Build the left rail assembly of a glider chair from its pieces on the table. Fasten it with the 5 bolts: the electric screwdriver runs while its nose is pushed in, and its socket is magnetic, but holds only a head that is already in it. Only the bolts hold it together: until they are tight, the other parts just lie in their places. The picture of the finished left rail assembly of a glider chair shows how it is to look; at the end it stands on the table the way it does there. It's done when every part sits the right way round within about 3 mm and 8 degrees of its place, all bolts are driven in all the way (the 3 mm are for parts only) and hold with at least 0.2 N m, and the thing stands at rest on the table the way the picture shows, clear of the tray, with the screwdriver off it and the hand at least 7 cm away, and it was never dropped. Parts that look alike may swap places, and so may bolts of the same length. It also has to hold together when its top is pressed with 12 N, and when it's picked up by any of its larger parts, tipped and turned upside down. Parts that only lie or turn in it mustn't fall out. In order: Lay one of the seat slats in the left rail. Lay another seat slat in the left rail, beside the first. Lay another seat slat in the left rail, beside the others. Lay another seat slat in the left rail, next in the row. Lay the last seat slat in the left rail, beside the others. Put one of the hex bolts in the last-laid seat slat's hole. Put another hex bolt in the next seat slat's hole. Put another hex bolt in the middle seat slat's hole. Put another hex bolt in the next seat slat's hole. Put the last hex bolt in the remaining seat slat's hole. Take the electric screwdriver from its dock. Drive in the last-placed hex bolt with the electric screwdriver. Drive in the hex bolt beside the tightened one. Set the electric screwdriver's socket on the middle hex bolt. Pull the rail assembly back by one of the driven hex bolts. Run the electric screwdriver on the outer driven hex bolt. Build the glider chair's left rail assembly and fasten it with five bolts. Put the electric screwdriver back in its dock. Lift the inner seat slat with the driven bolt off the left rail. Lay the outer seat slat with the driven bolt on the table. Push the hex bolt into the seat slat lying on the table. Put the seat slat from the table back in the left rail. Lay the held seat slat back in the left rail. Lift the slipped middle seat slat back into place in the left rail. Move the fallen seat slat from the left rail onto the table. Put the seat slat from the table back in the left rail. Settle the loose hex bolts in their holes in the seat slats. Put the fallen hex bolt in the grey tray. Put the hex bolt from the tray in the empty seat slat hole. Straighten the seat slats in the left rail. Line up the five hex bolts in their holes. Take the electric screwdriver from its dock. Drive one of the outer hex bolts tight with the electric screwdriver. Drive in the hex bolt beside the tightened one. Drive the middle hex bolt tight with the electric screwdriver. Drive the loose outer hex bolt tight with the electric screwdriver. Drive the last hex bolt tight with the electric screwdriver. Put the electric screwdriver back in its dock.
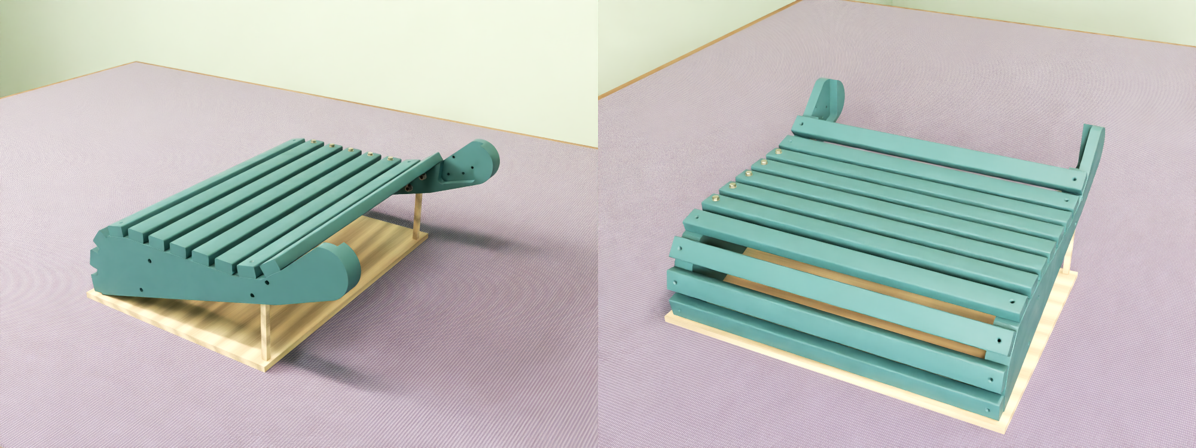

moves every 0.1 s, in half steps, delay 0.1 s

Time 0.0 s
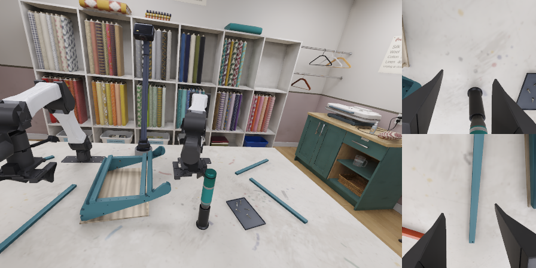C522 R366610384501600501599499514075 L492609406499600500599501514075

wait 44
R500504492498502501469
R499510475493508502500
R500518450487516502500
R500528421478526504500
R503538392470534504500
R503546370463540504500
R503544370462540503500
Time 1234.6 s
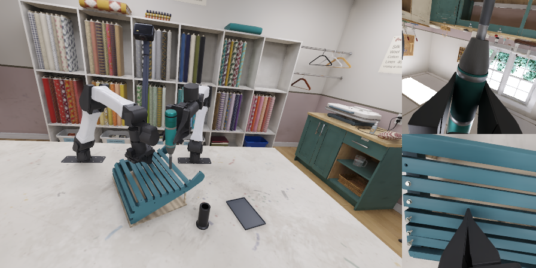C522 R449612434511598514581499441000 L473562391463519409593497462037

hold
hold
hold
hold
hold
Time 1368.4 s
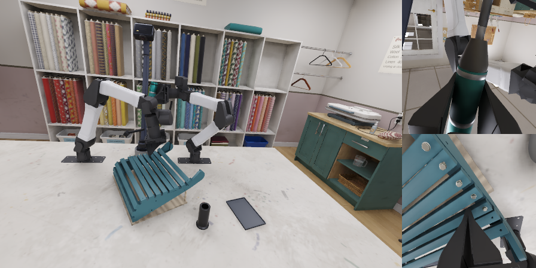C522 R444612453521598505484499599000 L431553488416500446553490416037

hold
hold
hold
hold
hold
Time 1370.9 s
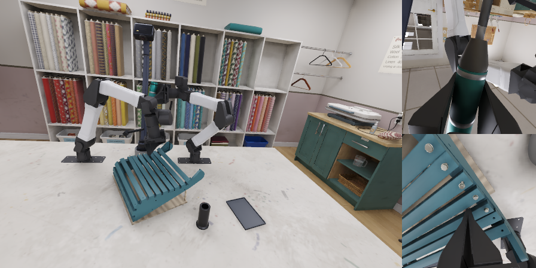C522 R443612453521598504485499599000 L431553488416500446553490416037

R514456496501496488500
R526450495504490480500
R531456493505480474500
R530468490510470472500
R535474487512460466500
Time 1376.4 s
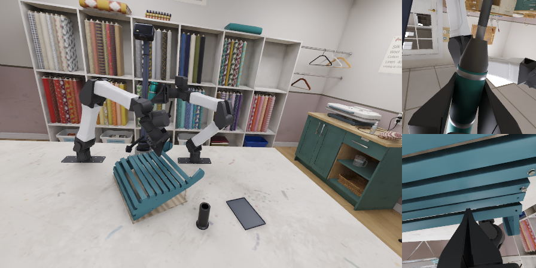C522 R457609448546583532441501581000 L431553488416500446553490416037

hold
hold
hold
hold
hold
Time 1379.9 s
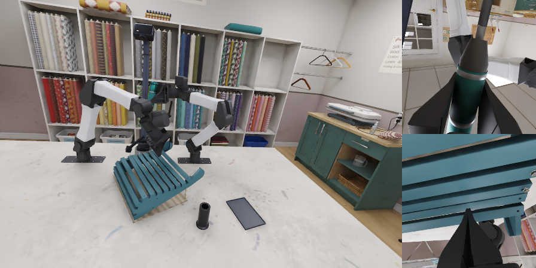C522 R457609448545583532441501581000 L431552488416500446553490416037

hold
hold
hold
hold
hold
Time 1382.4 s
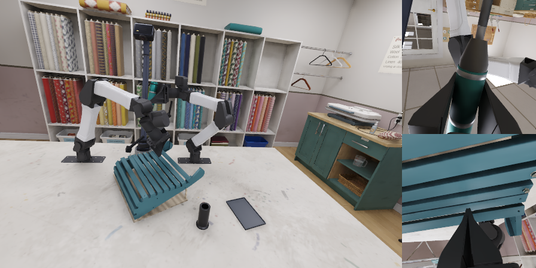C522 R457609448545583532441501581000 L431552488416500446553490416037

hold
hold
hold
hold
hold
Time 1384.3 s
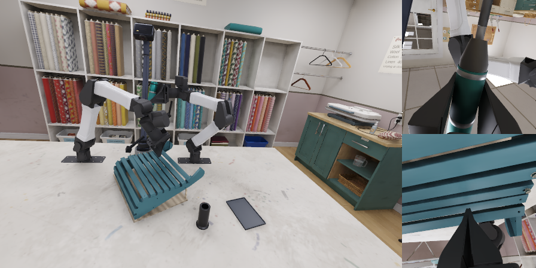C522 R457609448545583533440500580000 L431552488416500446553490416037

R509532517503492503500
R506532514503494503500
R502530507503496505500
R495528503
R492520498501498504500
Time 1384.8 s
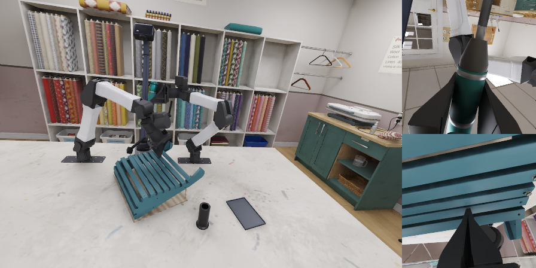C522 R458611450544583534439500579000 L431552488416500446553490416037

R488512492499500502500
R486512490
R482512491499500504500
R480516490
R476518489498502506500
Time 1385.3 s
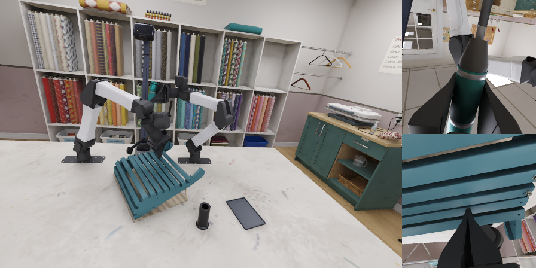C522 R457611449544583534439500579000 L431552488416500446553490416037

R468522488497502510500
R458526486497504516500
R449532483496506522500
R439536482498508529500
R428542481499510533500
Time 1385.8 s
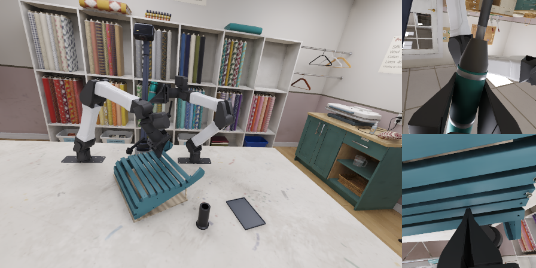C522 R457611449545583534439501579000 L431552488416500446553490416037

R418548480497512539500
R414552481498512541500
R414552481498512541500
R414552481
R416552481496512541500
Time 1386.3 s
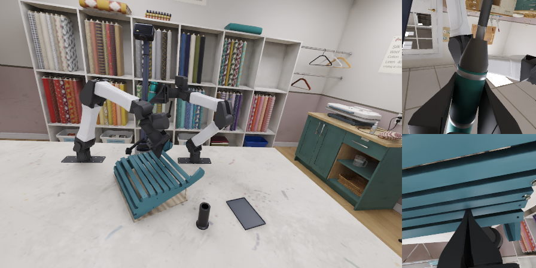C522 R456612448543584534440499580000 L431552488416499446553490416037

hold
hold
hold
hold
hold
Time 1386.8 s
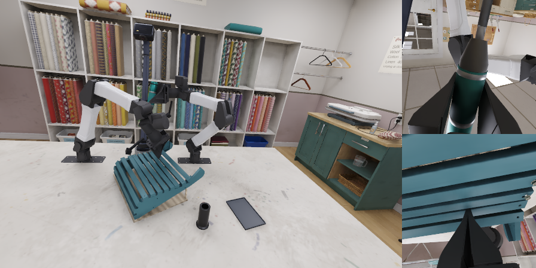C522 R456612448543584534440499580000 L431552488416499446553490416037

hold
hold
R420550483
R433542487499510533500
R451530490499506525500
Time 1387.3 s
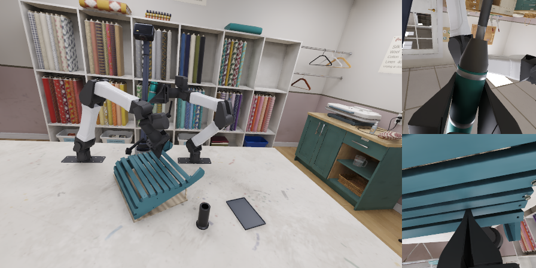C522 R456612448543584534440499580000 L431552488416499446553490416037

R472516496498502514500
R492504500499498504500
R503494503498496499500
R509488505497496495500
R510488503497496495500
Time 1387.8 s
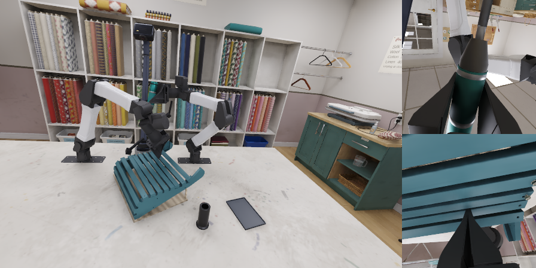C522 R456612449544583534439500580000 L431552488416499446553490416037

R510488501497496495500
hold
hold
hold
hold
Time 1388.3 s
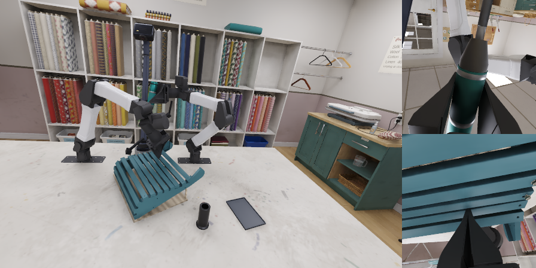C522 R457611449544583534439500579000 L431552488416499446553491416037

hold
hold
hold
hold
hold
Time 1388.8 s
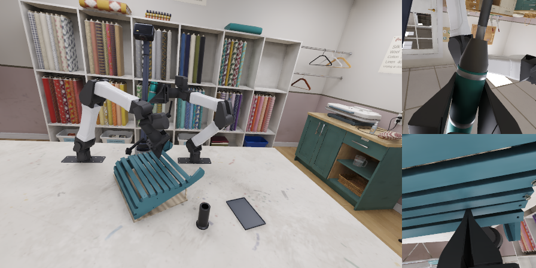C522 R457611449544583534439500579000 L431552488416499446553491416037

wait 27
R506490500
hold
hold
hold
hold
hold
hold
hold
hold
hold
hold
hold
hold
hold
hold
hold
hold
hold
hold
hold
hold
hold
hold
hold
hold
R501494498498498499500
R487506496496500505500
R471516492496502513500
R457524489497506518500
R448530487497508524500
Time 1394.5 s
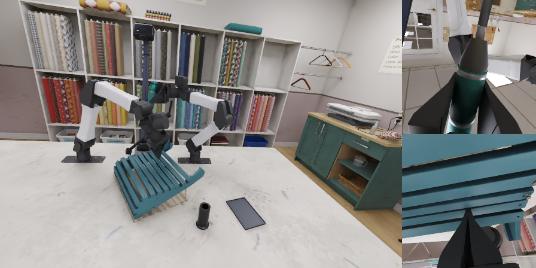C522 R457611449544583534439500579000 L431552488416499446554491416037

R439534488498508527500
R433536488499510531500
R425540486498510535500
R417542486499512539500
R411546484498512541500
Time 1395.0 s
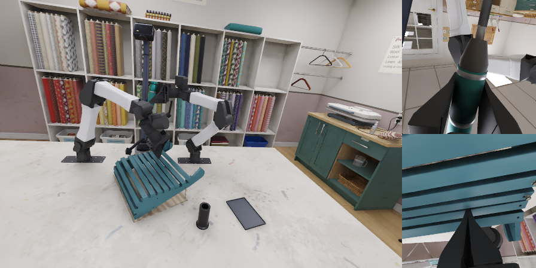C522 R456612448544583533439500579000 L431552488416499446554491416037

R405548484497514545500
R399552483499514548500
R392556483497514551500
R385558481496516555500
R378560481498516558500
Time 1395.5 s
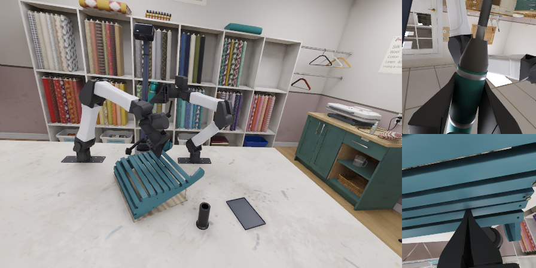C522 R456612448544584533440500580000 L431552488416499446554491416037

R373562479496516562500
R369564478496516563500
R369564478
hold
R369564478
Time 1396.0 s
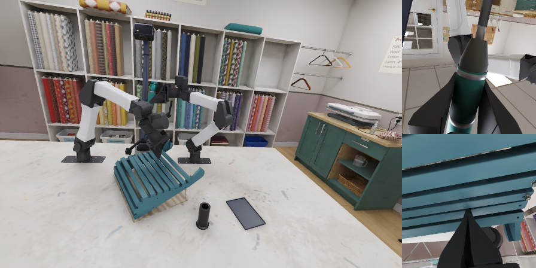C522 R455612448544584533440500580000 L431552488416499446554491416037

R371564479
R377562478497516560500
R389556480497514553500
R408546486497510545500
R428536491498506535500
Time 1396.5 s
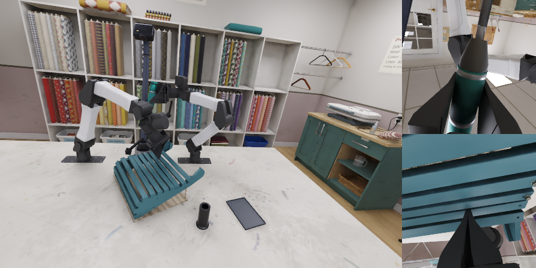C522 R455612448544584533440500580000 L431552488416499446554491416037

R445528496498502527500
R461520499499500518500
R477510501499498510500
R491500503499496504500
R498494506501496498500
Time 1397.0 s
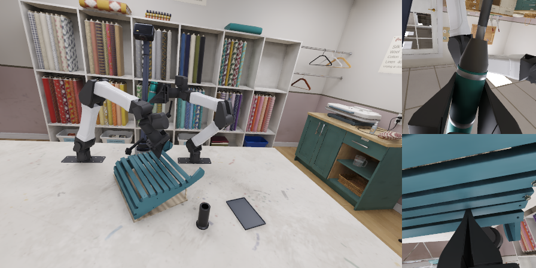C522 R456612448544583533439500580000 L431552488416499446554491416037

R504488507499496496500
hold
hold
hold
R501490502
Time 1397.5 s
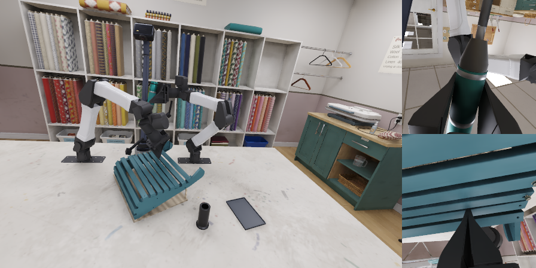C522 R457611449545583534439501579000 L431552488416499446554491416037

hold
hold
hold
hold
hold
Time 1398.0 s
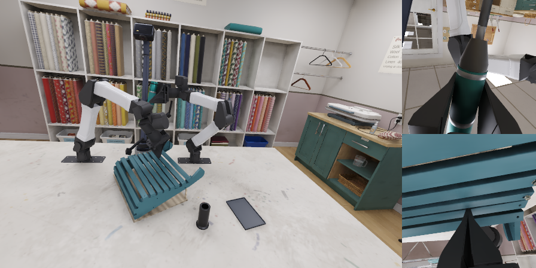C522 R457611449545582534439501579000 L431552488416499446554491416037

R498492499498498499500
hold
hold
hold
hold
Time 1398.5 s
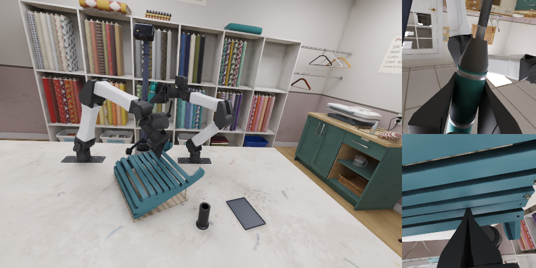C522 R457611449546582535438501579000 L431552488416499446554491416037

hold
hold
hold
hold
hold
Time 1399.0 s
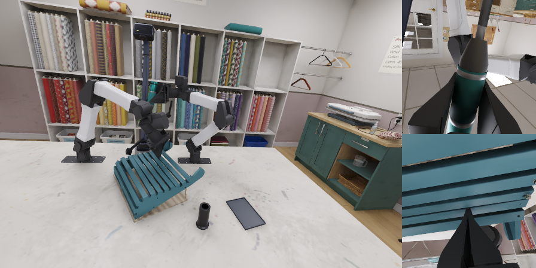C522 R457611449546582535438501579000 L431552488416499446554491416037

R496494499
hold
hold
hold
hold
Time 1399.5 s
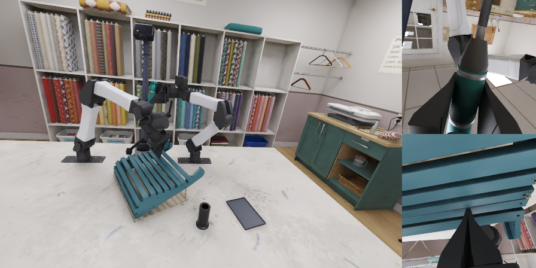C522 R457611450546582535438501579000 L431552488416499446554491416037

hold
hold
hold
hold
hold
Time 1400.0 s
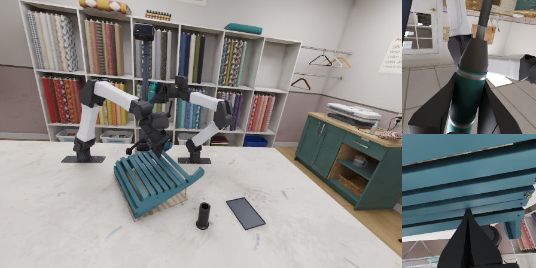C522 R457611450546582535438501579000 L431552488416499446554491416037

hold
hold
hold
hold
hold
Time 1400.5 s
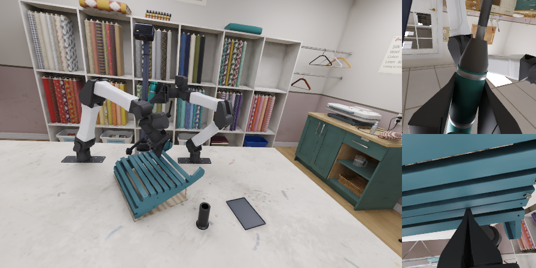C522 R457611450546582535438501579000 L431552488416499446554491416037

hold
hold
hold
hold
hold
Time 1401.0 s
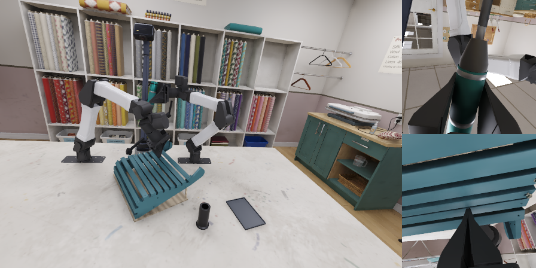C522 R457611450546582535438501579000 L431552488416499446554491416037

hold
hold
hold
hold
hold
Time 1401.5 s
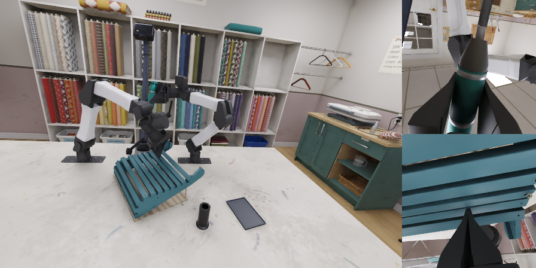C522 R457611450546582535438501579000 L431552488416499446554491416037

hold
hold
hold
hold
hold
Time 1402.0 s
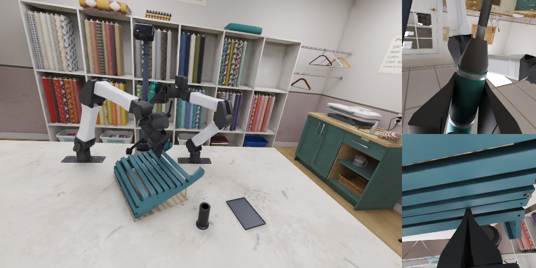C522 R457611450546582535438501579000 L431552488416499446554491416037

hold
hold
hold
hold
hold
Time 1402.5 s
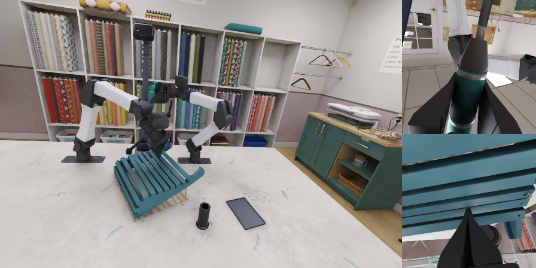C522 R457611450546582535438501579000 L431552488416499446554491416037

hold
hold
hold
hold
hold
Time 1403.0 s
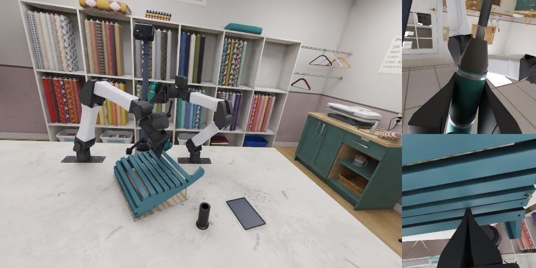C522 R457611450546582535438501579000 L431552488416499446554491416037

hold
hold
hold
hold
hold
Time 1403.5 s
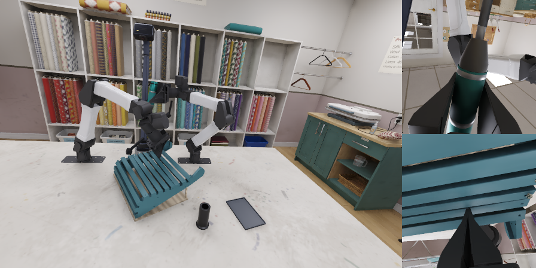C522 R457611450546582535438501579000 L431552488416499446554491416037

R499492498 L504454501513502519500
R504488501497498495500 L507444506513508519500
R506480502498498493500 L511424514517516520500
R503472505 L518394524520528525500
R501460504500498494500 L526360533523540528500
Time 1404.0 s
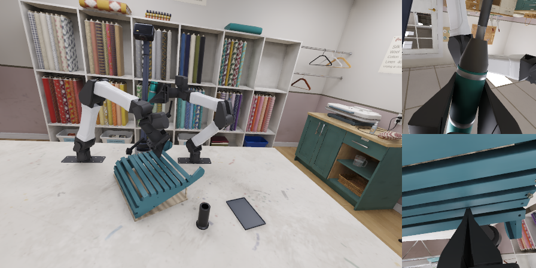C522 R457611450546582535438501579000 L431552488415499447553491416037

R499448504 L537332538528550533500
R499440498499502496500 L548320537530556534500
R496442486499512502500 L559324532528560533500
R490452476500524508516 L571334529526562531500
R481472472503538518500 L581344524523562528500
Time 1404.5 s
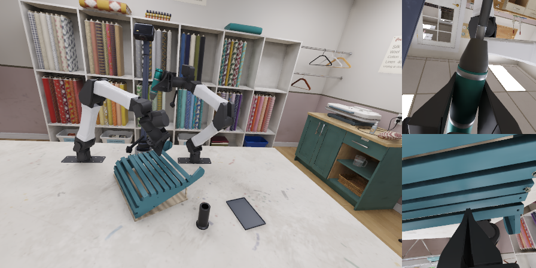C522 R458607449546581535438501579000 L435533494406495466534501406037

R474488469507550525500 L588354520521562527500
R470496466510558528500 L595362511521560527500
R470498468512564531500 L590376499519554527500
R472496473512566529500 L574398490516542523500
R478496477511562526500 L555422475515526519500
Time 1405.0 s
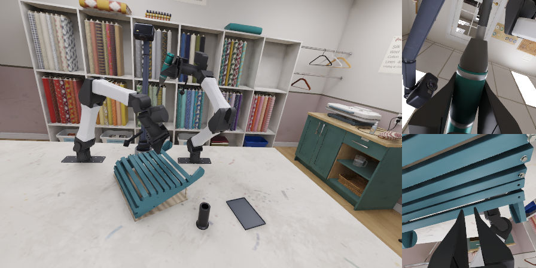C522 R455604446546584529455495589016 L447514499401487499500511401037

R482500482510550522500 L535438466
hold
hold
hold
hold
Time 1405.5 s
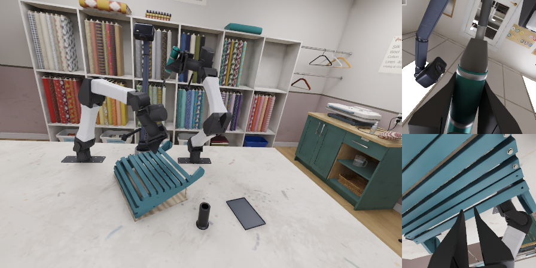C522 R452602444545587522478487597016 L452508498402483509489511401037

L512464489516504509500
R500506492 L511462491
hold
hold
hold
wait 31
